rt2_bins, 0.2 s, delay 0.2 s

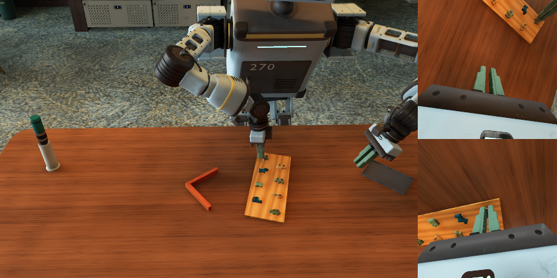R 365 -70 27, 4 15 -99, -97 26 0, 6. L 513 220 113, 0 -50 -87, -99 -15 8, 10. Base. Camera 1353 -278 893, -78 1 -63, 2 100 0

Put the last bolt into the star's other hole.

0 128 128 128 128 128 128 206 128 128 128 128 128 128 232 128 128 128
